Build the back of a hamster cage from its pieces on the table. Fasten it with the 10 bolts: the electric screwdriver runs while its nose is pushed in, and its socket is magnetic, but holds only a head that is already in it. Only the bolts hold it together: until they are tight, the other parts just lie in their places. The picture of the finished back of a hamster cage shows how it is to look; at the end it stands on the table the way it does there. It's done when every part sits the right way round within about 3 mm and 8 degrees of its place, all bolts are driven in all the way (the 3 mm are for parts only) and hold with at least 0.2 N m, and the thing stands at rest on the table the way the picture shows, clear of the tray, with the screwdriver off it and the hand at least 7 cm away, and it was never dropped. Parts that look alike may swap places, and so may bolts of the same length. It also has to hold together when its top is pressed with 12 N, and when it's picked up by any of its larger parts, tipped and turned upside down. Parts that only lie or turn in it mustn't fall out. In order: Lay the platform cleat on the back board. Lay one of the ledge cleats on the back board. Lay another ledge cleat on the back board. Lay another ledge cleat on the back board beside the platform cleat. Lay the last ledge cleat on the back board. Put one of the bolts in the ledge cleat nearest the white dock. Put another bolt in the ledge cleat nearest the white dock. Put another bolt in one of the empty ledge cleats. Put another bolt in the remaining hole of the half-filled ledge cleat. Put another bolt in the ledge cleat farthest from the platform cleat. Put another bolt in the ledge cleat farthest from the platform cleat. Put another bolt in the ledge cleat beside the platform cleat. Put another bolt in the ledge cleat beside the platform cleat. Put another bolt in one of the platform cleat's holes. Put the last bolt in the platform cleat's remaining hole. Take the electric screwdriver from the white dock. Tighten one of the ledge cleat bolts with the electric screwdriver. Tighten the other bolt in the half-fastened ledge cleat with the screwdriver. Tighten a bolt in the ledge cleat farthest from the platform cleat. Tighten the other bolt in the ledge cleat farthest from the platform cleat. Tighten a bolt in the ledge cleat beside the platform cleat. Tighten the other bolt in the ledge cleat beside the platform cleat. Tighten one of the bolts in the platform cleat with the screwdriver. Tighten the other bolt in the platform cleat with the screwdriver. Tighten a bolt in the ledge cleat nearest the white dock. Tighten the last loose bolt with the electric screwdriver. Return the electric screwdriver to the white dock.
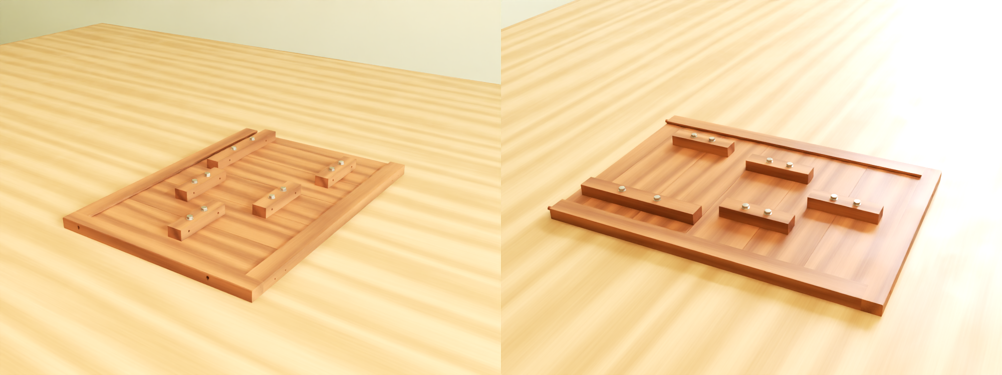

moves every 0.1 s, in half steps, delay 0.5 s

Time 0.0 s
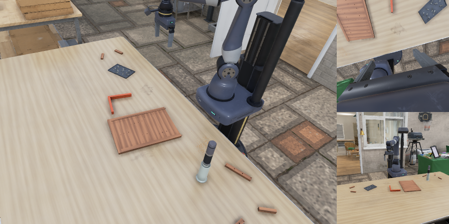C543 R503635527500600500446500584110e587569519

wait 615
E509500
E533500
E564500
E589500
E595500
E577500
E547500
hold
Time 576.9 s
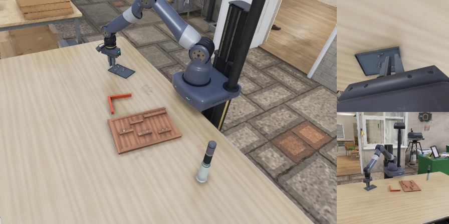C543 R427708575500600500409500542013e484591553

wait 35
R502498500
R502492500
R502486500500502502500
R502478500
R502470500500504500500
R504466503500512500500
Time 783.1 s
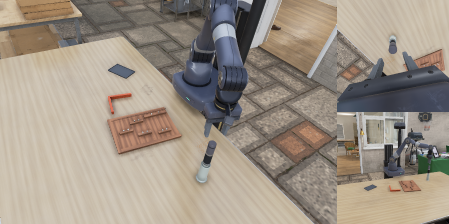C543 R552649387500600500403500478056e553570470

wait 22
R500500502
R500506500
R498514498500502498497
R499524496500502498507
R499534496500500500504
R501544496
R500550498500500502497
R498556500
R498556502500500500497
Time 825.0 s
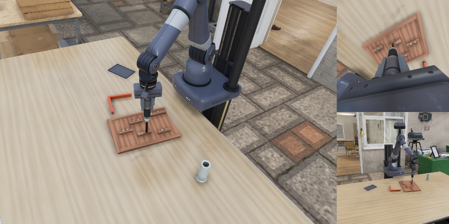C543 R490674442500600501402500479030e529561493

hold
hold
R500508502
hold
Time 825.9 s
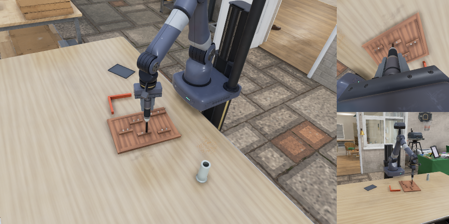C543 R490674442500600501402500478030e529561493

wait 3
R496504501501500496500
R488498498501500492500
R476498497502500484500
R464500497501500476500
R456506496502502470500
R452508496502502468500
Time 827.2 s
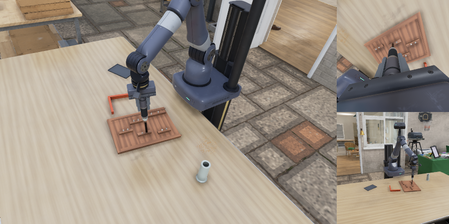C543 R484674441517599503404517478030e518567488

R486500500
R494490501
R504478503499500508500
R510470503498500514500
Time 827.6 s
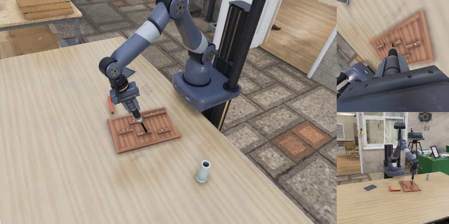C543 R474676440541591505411541480030e504579483

R508470503498500518500
R500474502497500520500
R490480501497500524500
R482482500497500526500
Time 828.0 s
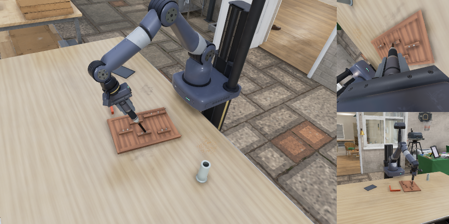C543 R471676440544589506413545480030e503580483

R474486499497500526500
R470492500496500528500
R470494500497500526500
R474496499497500522500
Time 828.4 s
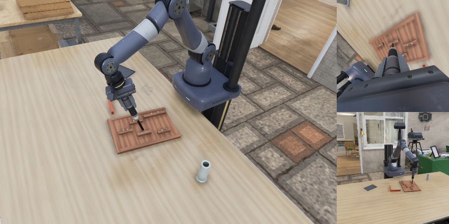C543 R472671440533594504408533479030e508574485

R482496500496498516500
R490498501498500512500
R494496501499500506500
hold
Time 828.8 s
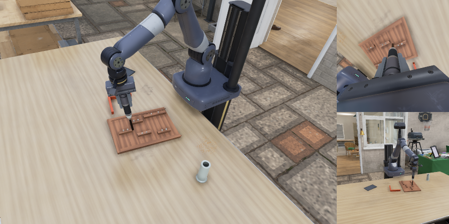C543 R467669439514599502403514479030e513569488

hold
R502498502
hold
hold
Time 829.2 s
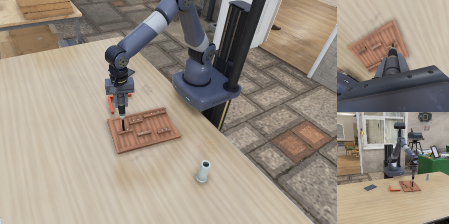C543 R462669439501600500402501478030e515568489

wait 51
R501498504
R501500508
R502500512
R502500512
R502502512
R503504508
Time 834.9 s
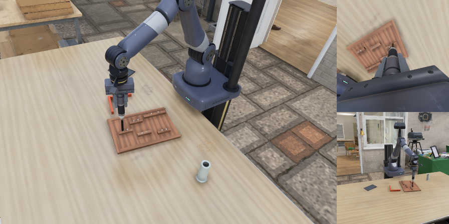C543 R462669439500600500402500478030e515568489

R501504504
R500504502
R500506502
R502508502
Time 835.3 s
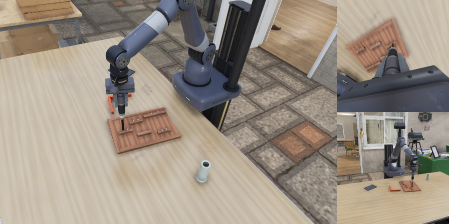C543 R462669440500600500402500478030e516567490

R502508502
R502510502
hold
R502508502
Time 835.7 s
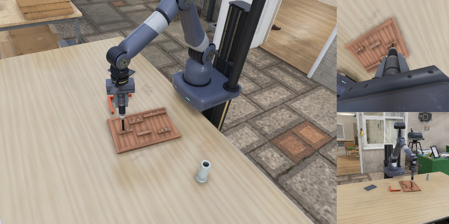C543 R462671441500600500402500478030e515567490

R502508502
R502508502
hold
hold
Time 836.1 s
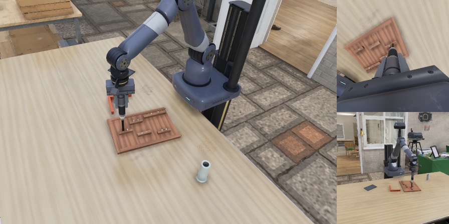C543 R462672441500600500402500478030e515568489

hold
R502508502
hold
hold
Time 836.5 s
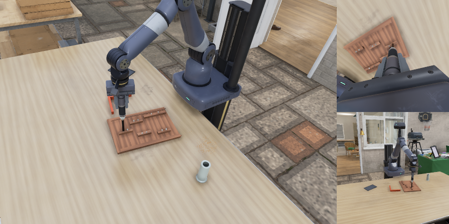C543 R462672441500600500402500478030e515568489

hold
hold
hold
R500508502
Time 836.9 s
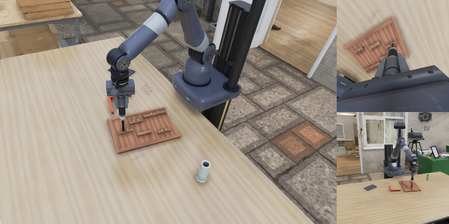C543 R462673441500600500402500478030e515568489

hold
hold
hold
hold
